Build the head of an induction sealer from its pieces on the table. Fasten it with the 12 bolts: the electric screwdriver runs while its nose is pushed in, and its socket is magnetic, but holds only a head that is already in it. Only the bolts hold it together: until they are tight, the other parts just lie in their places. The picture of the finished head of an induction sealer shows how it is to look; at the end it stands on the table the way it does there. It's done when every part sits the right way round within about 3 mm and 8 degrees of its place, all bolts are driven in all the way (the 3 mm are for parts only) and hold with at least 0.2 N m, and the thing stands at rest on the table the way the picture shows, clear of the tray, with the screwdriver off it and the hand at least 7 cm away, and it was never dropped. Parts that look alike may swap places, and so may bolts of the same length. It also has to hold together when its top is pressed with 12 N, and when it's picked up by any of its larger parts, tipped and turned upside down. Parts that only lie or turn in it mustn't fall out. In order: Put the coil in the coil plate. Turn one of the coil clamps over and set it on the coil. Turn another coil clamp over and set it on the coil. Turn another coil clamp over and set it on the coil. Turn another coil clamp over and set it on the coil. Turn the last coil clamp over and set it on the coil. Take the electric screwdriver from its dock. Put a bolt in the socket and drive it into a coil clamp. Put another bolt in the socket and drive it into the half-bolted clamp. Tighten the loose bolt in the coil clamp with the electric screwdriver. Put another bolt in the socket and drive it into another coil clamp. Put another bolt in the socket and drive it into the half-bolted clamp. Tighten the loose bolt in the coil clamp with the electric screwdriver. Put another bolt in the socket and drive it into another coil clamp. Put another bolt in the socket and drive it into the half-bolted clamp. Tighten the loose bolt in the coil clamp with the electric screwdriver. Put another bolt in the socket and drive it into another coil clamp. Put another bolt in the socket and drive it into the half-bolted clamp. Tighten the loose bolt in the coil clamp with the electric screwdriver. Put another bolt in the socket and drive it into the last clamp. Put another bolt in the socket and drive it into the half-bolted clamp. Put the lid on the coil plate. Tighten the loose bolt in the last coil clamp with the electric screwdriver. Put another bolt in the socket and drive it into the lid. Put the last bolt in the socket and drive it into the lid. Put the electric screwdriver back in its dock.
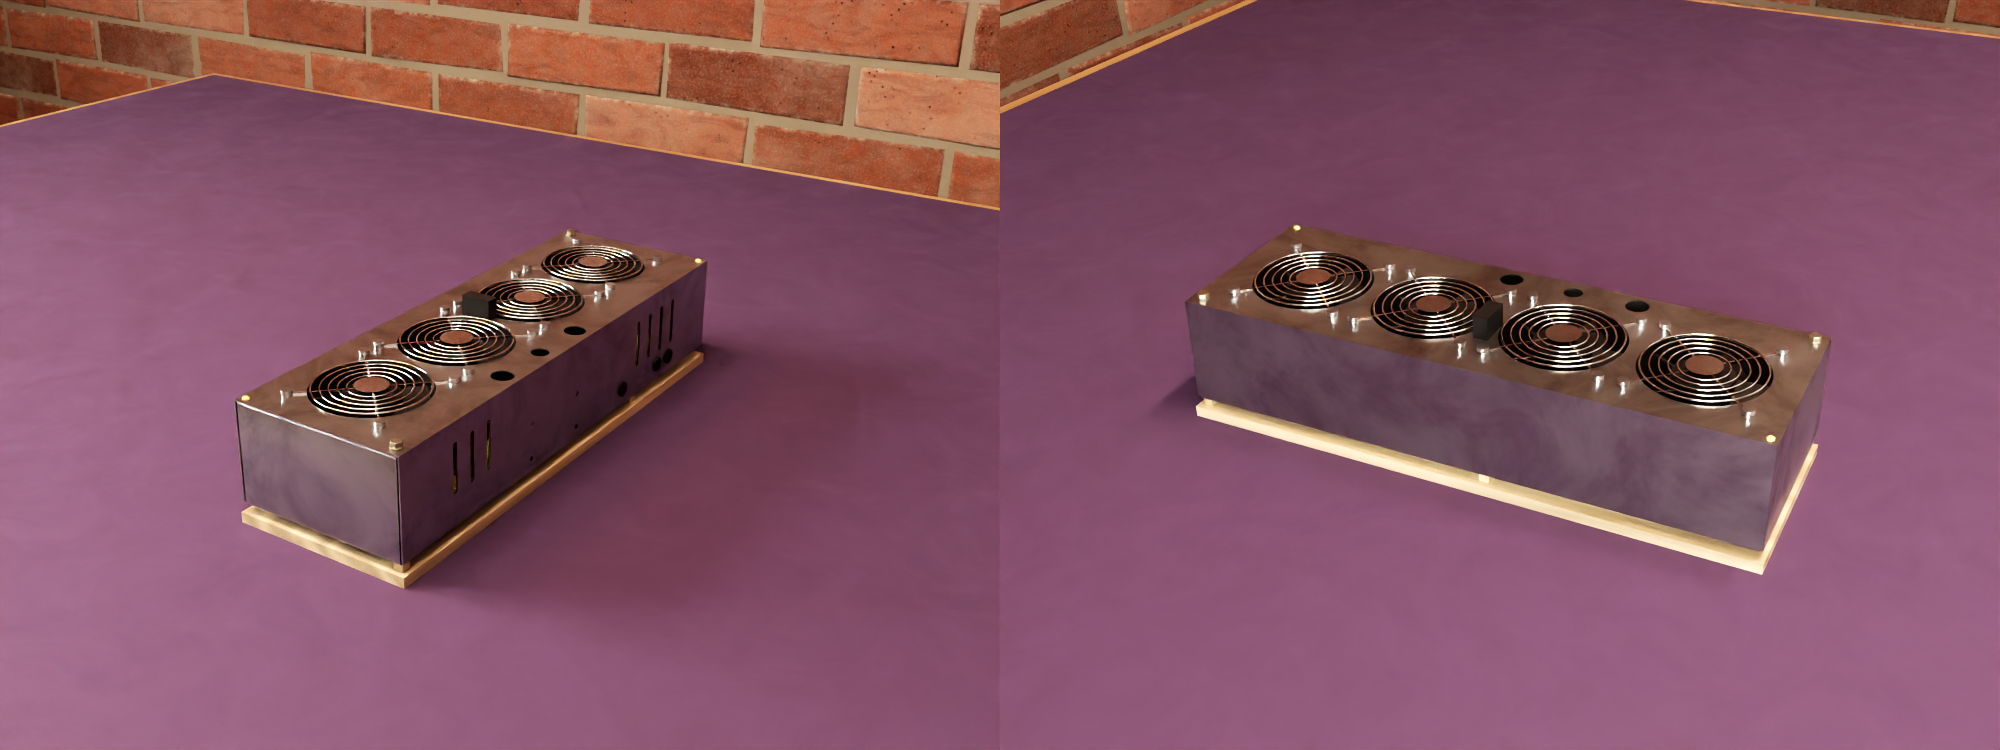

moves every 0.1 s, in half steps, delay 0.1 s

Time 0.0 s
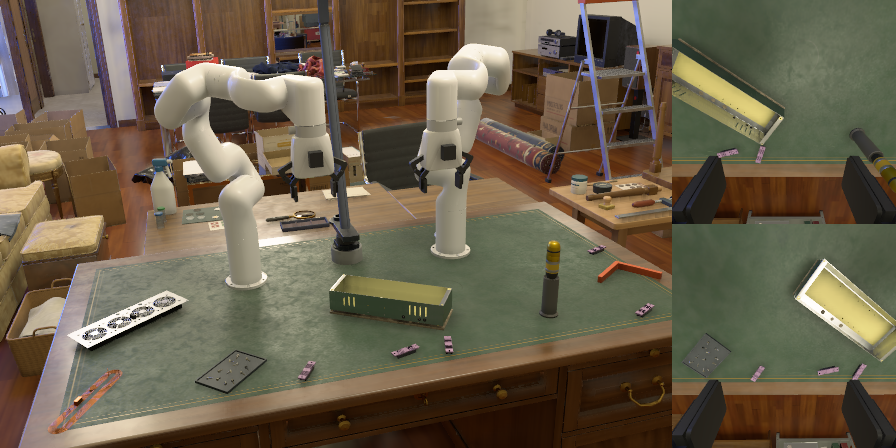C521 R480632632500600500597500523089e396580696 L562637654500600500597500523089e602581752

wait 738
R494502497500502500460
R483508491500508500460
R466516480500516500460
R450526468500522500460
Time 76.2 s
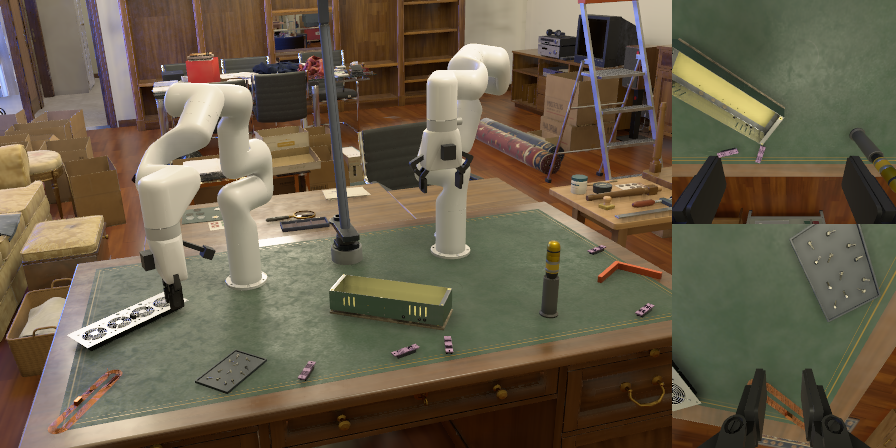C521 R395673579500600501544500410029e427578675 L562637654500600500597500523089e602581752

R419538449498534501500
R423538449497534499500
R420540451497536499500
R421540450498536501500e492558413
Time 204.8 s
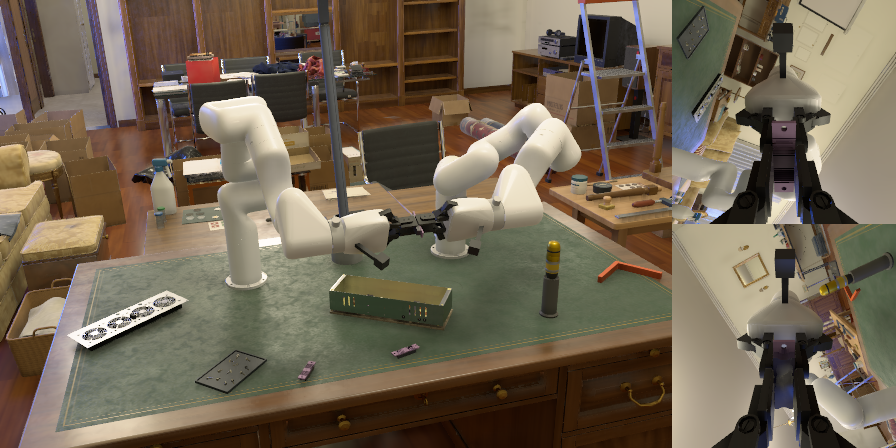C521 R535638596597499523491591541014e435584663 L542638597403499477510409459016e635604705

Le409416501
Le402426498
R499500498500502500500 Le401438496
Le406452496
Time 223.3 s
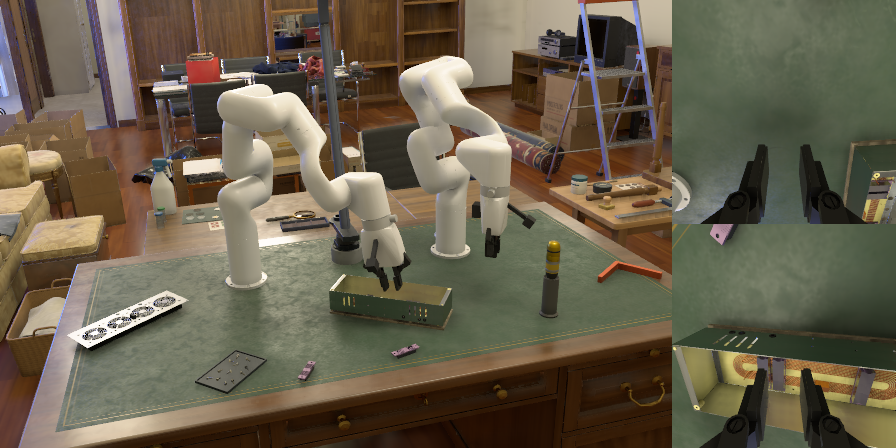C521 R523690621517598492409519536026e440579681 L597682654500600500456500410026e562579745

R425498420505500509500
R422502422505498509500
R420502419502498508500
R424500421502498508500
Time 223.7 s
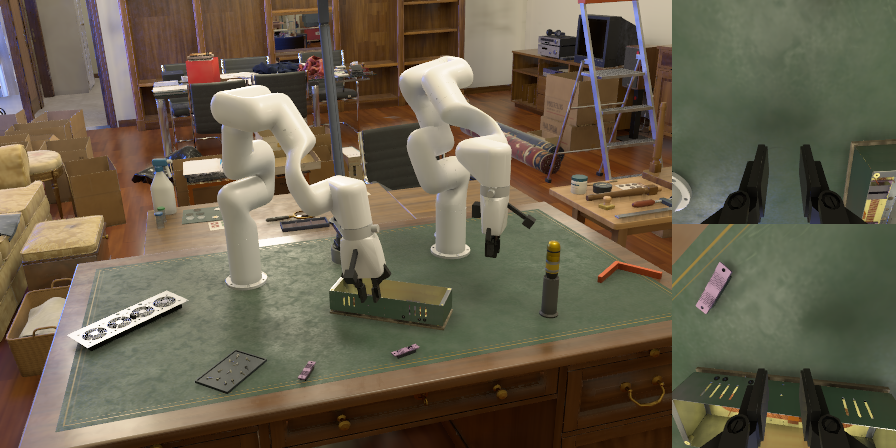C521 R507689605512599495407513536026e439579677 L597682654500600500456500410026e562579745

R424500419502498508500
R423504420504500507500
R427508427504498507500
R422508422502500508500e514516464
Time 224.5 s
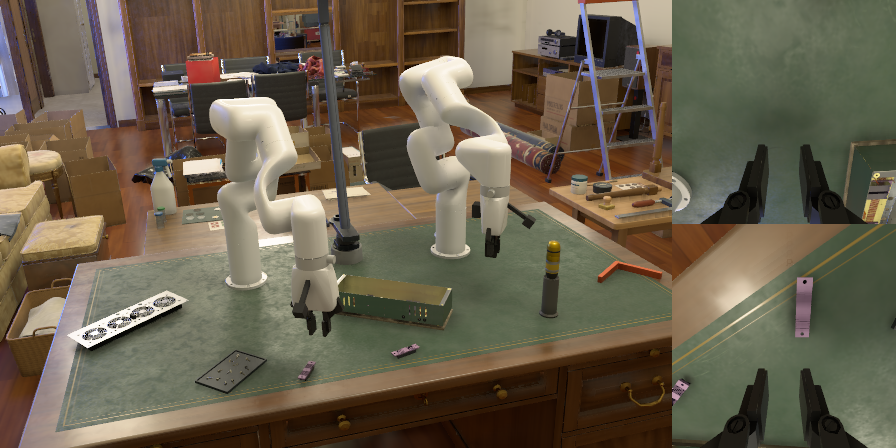C521 R477694573502600499406502534026e443587661 L597682654500600500456500410026e562579745

R483540478499498503500
R492530491
R496518497
hold
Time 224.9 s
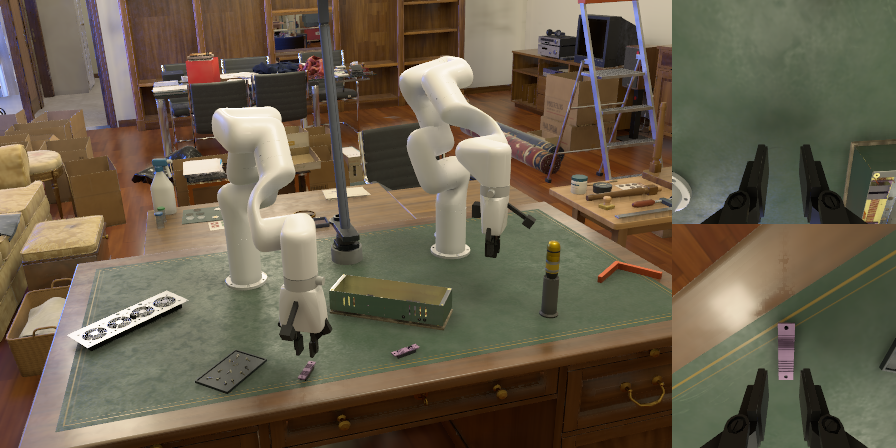C521 R473701568500600500406500533026e444590657 L597682654500600500456500410026e562579745

hold
hold
hold
hold
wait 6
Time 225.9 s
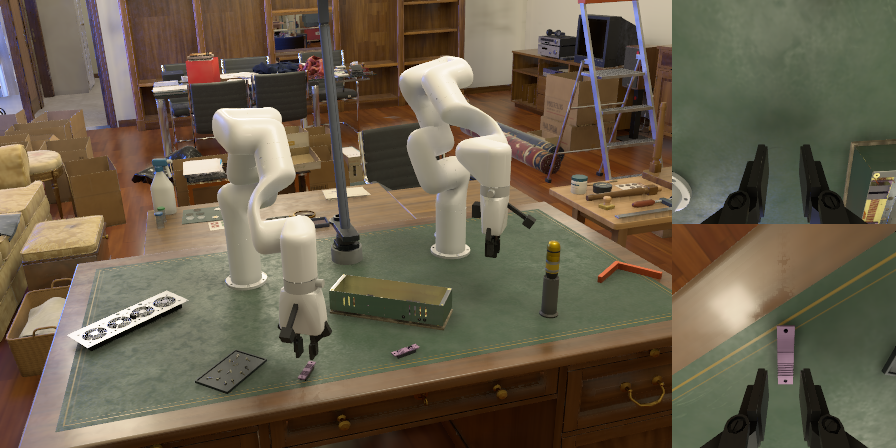C521 R473701568500600499406501533026e444590657 L597682654500600500456500410026e562579745

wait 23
R500504500
R500514500
R497528499
R497540499
R497540499
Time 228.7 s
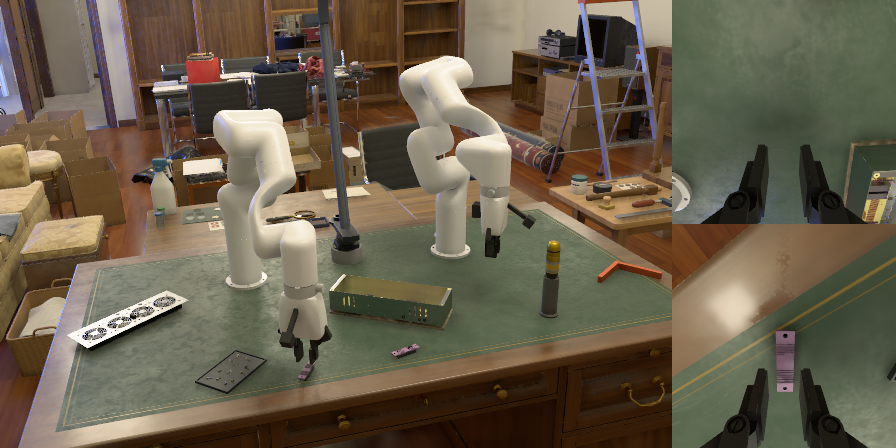C521 R472706568500600499406500533026e445591655 L597682654500600500456500410026e562579745

R501534502
R500522500
hold
hold
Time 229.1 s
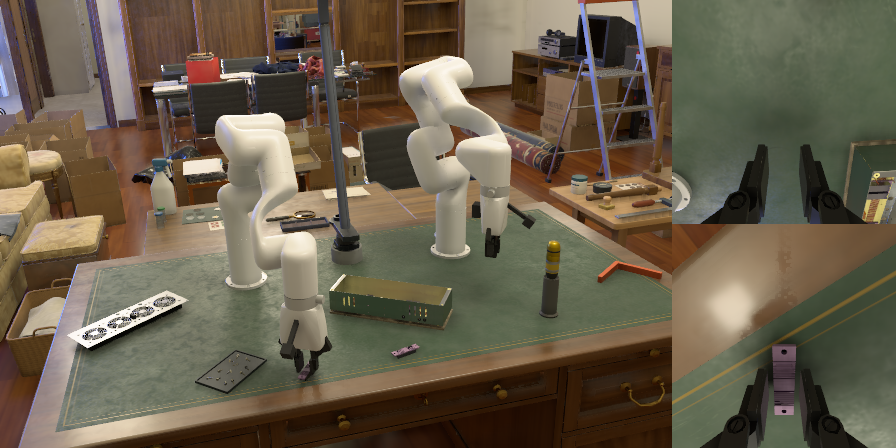C521 R472712568500600500406500533026e446593653 L597682654500600500456500410026e562579745

hold
R500500500500500500474
R500500500
hold
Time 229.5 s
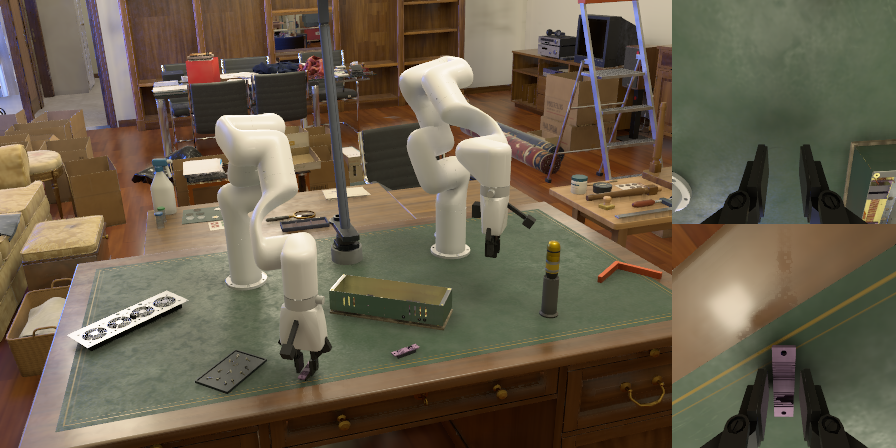C521 R472712568500600499406501533022e446593653 L597682654500600500456500410026e562579745

hold
hold
hold
hold
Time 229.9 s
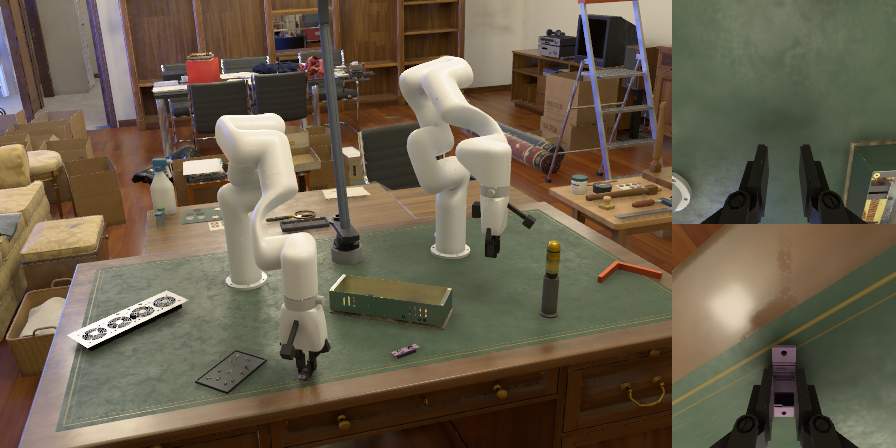C521 R472712568500600499406501533016e446593653 L597682654500600500456500410026e562579745

hold
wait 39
R500498500 L499498498501500502500
R503484501502500499500 L490490490497502511500
R507468505502500495500 L478478478495506524500
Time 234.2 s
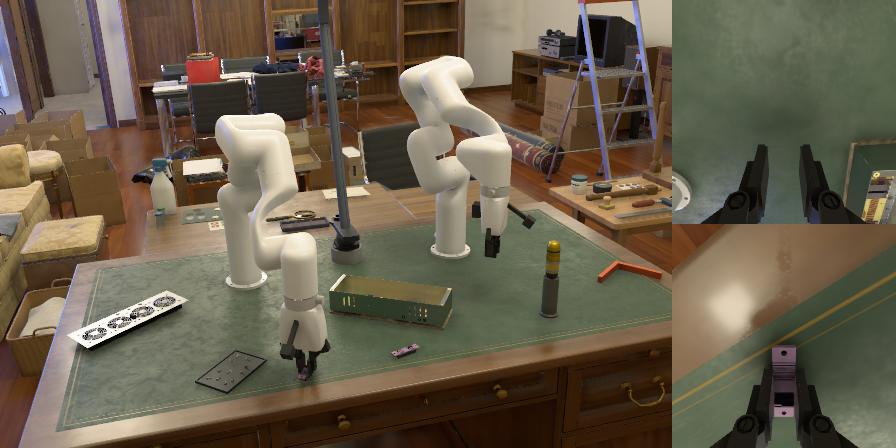C521 R472711569500600500406500533016e446593653 L596681653498600499456498410026e563579745

R520446512503500485500 L463464466489512538500
R534436527506498474500 L451454459485514550500
R550426536509496463500 L447446454483516555500
R561424544511496455500 L447444452481516556500
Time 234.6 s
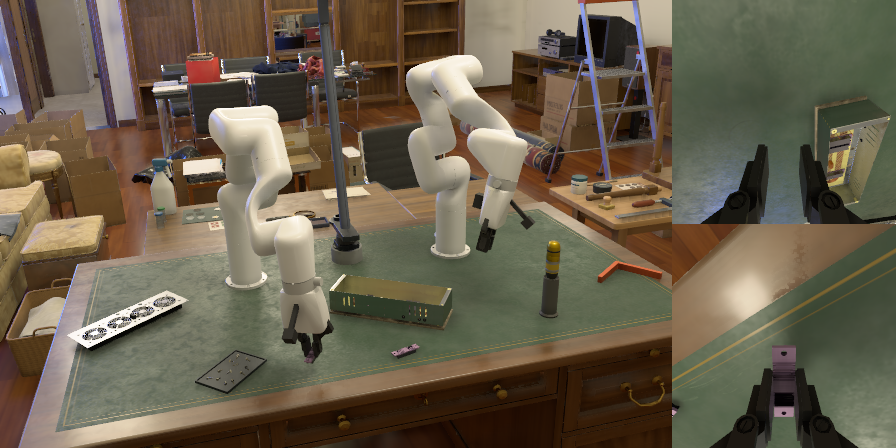C521 R479698573517599503406515532016e440587659 L587673645467594492452476416026e570577743

R565424546513496449500 L448444449480516557500
R568424547511496446500 L449444451478514558500
R568424547511496446500 L449444451477512557500
R569424549511496446500 L449440451473510559500
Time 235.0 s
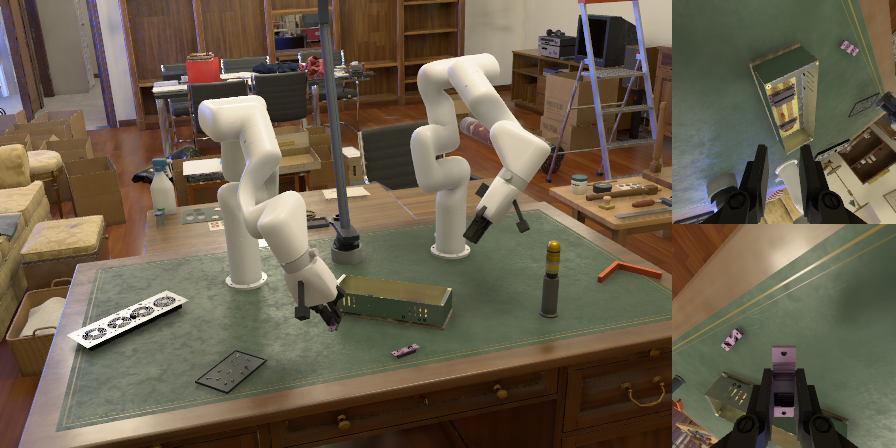C521 R492683583550586511416544532016e433582666 L577661635433573484459446427026e578575735

R569422549509496447500 L448440453472510557500
R567422550509496447500 L448436453472510557500
R569420549509496447500 L447436454472508557500
R567420550511496446500 L447440454472506557500
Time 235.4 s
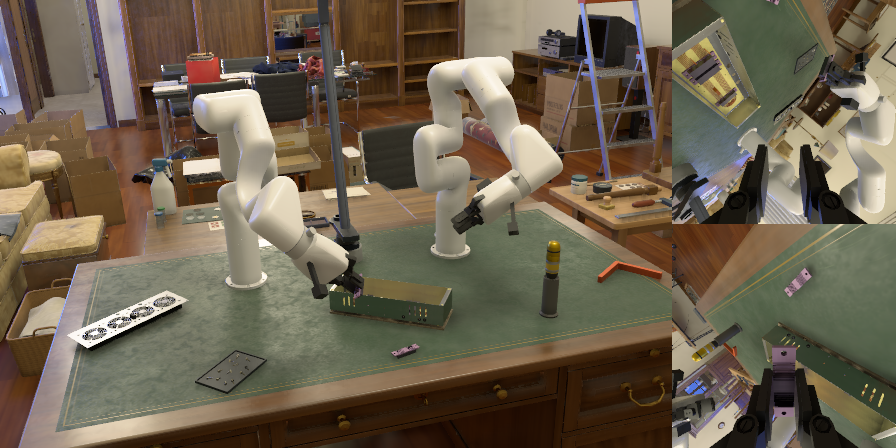C521 R506667592576563517436569533016e430579672 L567649626411539479479422441026e585576726

R569422549510496444500 L443446456472504552500
R567422550508498445500 L440454458475502546500
R567424550508498445500 L436464465481500536500
R561424544508498449500 L437476474487500526500
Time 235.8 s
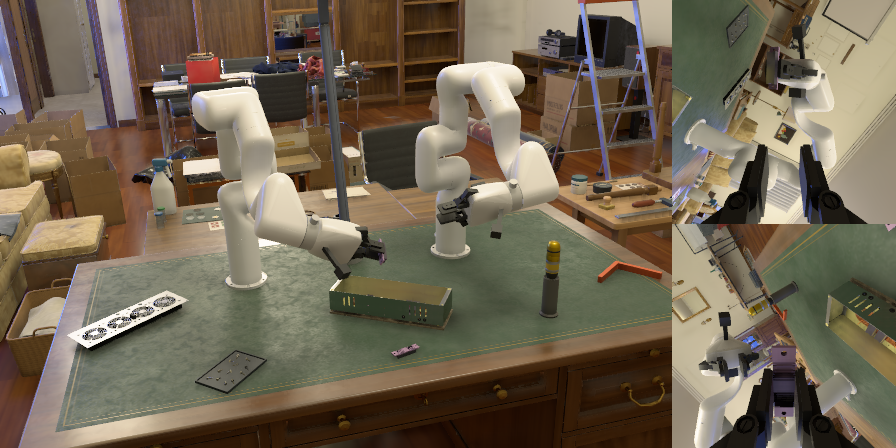C521 R519651602593530521464586537016e429578675 L555639617403507477504410456026e589577717

R552434535507500455500 L446486482
R544442530506500462500 L462496489
R533460525505500472500 L480500493
R520476516504500482500
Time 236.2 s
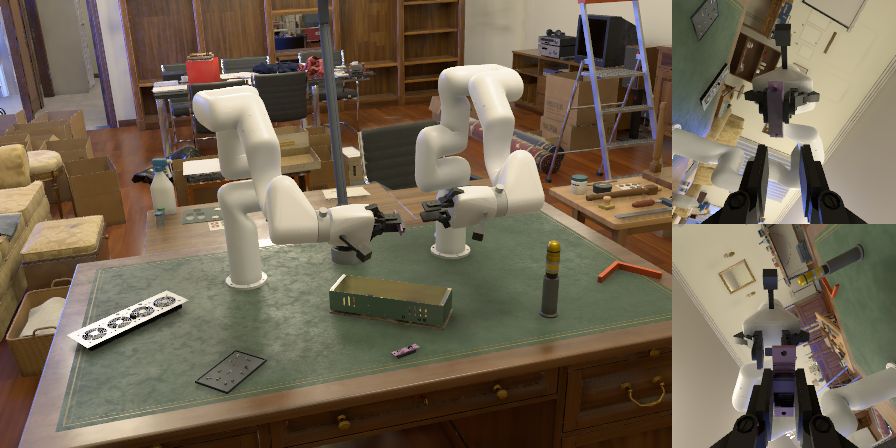C521 R528639609597504522487591540016e430578675 L547638614403501477509409459026e588578715

R510490510
hold
hold
hold
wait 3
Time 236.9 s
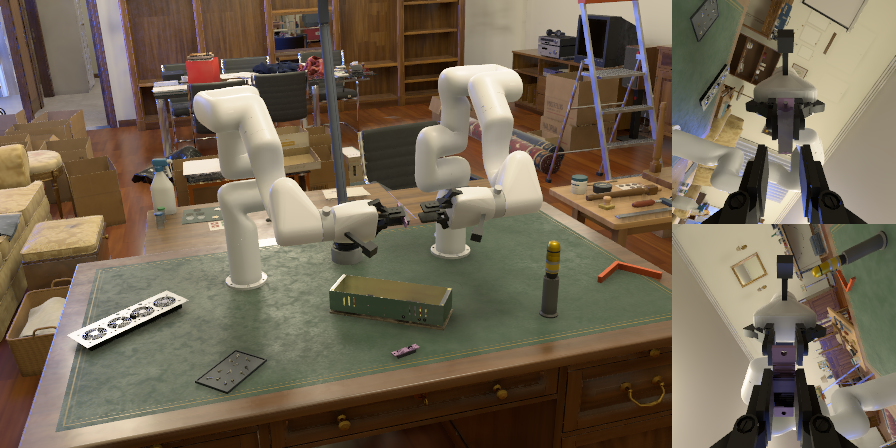C521 R530638610597501522490591541016e430578675 L547638614403501476509410459026e588578715

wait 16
L497498499
L484498495
L467498491499498503500
L457500490
L465502490
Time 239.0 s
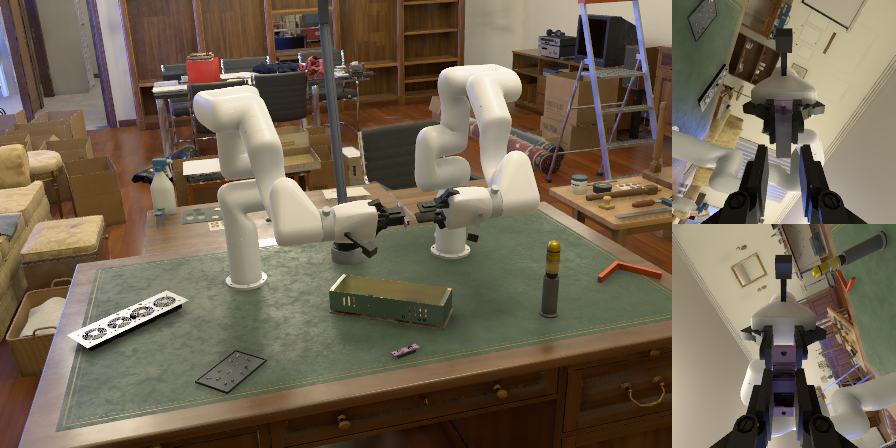C521 R530638610597501522490591541016e430578675 L542638613403500476511409459026e587578714

L470500492
L476500495
L489500497
hold
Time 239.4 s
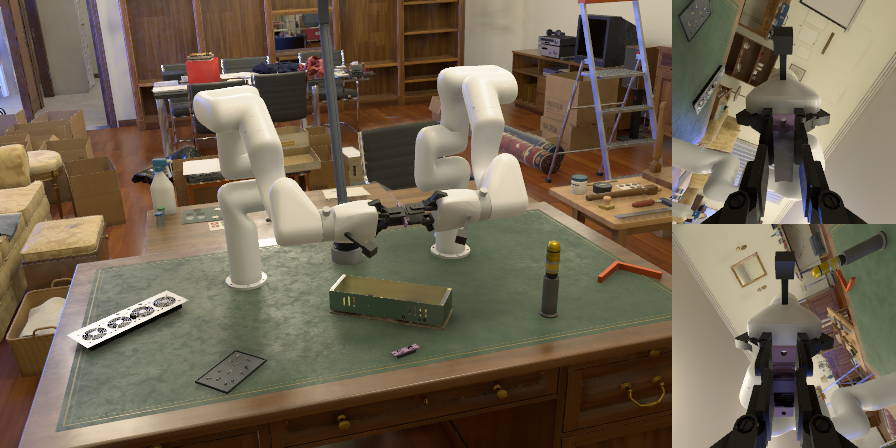C521 R530638610597501522490591541016e430578675 L537638612403499476511410459026e587578714

hold
L500500500502498499474
hold
L500500500500500500500
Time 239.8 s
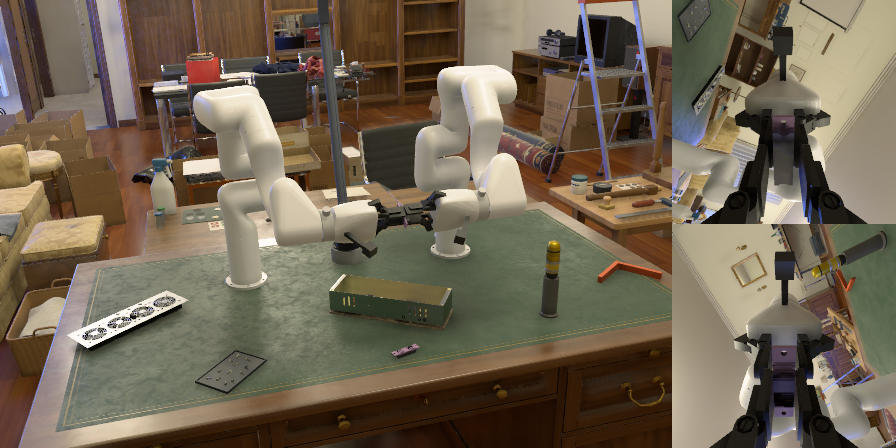C521 R530638610597500522490591541016e430578675 L537638612403500475511410458023e586578714

hold
R500500500499500498500
hold
hold
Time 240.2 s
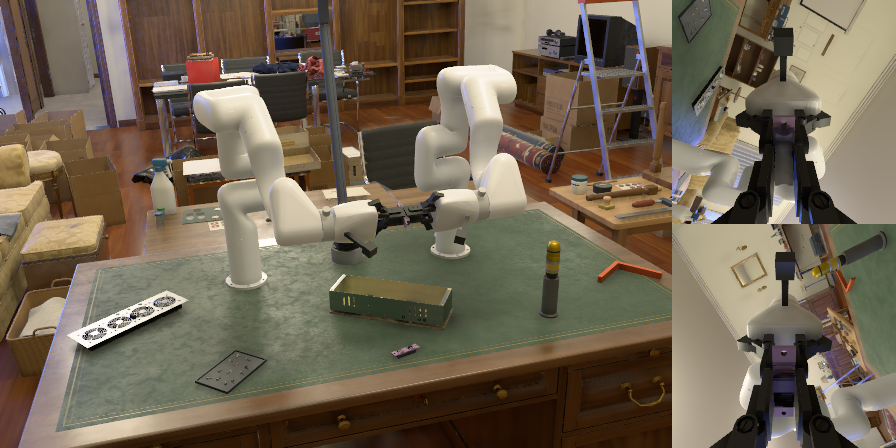C521 R530638610598500522490591541016e430578675 L537638612403500475511410459015e587578714

hold
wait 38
R500500500500500500514
R500500500500500500509
hold
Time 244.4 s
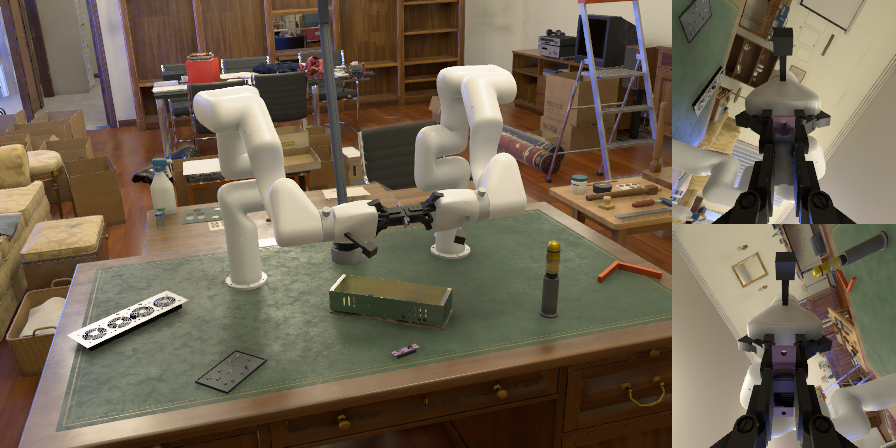C521 R530638610598500522491591541016e430578675 L537638612403500475511410459015e587578714

hold
hold
hold
hold
R489500497 L506502503498500497500
